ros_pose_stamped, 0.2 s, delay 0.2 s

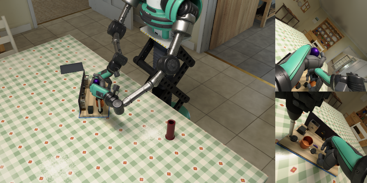R 469 81 65, 0 0 -100, 87 -50 0, 4, tips 18 33 107, 18 61 108, 6 43 74, -10 40 66, -21 39 60. L 514 137 216, -51 -86 8, -86 50 -13, 0, tips 35 -64 102, 20 -38 69, 5 -36 68, -10 -32 64, -22 -30 62. Base. Camera 989 1219 1069, -43 -64 -63, -83 56 -1
right_pose: {position: {x: 0.4690, y: 0.0805, z: 0.0649}, orientation: {x: 0.866, y: 0.500, z: 0.001, w: 0.001}}
right_gripper: {position: 0.0039}
right_thumb: {thumb_x: 0.0177, thumb_y: 0.0331, thumb_z: 0.1067}
right_index: {index_x: 0.0182, index_y: 0.0609, index_z: 0.1084}
right_middle: {middle_x: 0.0058, middle_y: 0.0432, middle_z: 0.0740}
right_ring: {ring_x: -0.0096, ring_y: 0.0400, ring_z: 0.0657}
right_little: {little_x: -0.0210, little_y: 0.0389, little_z: 0.0596}
left_pose: {position: {x: 0.5139, y: 0.1366, z: 0.2163}, orientation: {x: 0.295, y: -0.610, z: 0.407, w: 0.613}}
left_gripper: {position: 0.0000}
left_thumb: {thumb_x: 0.0354, thumb_y: -0.0641, thumb_z: 0.1024}
left_index: {index_x: 0.0200, index_y: -0.0375, index_z: 0.0686}
left_middle: {middle_x: 0.0053, middle_y: -0.0361, middle_z: 0.0684}
left_ring: {ring_x: -0.0095, ring_y: -0.0316, ring_z: 0.0639}
left_little: {little_x: -0.0217, little_y: -0.0303, little_z: 0.0619}
base: {forward: 0.0000, left: 0.0000, turn_left: 0.000}

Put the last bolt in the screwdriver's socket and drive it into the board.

right_pose: {position: {x: 0.4689, y: 0.0805, z: 0.0651}, orientation: {x: 0.866, y: 0.500, z: 0.001, w: 0.001}}
right_gripper: {position: 0.0041}
right_index: {index_x: 0.0181, index_y: 0.0608, index_z: 0.1084}
right_middle: {middle_x: 0.0057, middle_y: 0.0432, middle_z: 0.0740}
right_little: {little_x: -0.0209, little_y: 0.0389, little_z: 0.0597}
left_pose: {position: {x: 0.5135, y: 0.1359, z: 0.2138}, orientation: {x: 0.296, y: -0.612, z: 0.406, w: 0.611}}
left_thumb: {thumb_x: 0.0342, thumb_y: -0.0649, thumb_z: 0.1020}
left_index: {index_x: 0.0210, index_y: -0.0455, index_z: 0.0556}
left_middle: {middle_x: 0.0054, middle_y: -0.0431, middle_z: 0.0580}
left_ring: {ring_x: -0.0106, ring_y: -0.0416, ring_z: 0.0550}
left_little: {little_x: -0.0215, little_y: -0.0391, little_z: 0.0497}
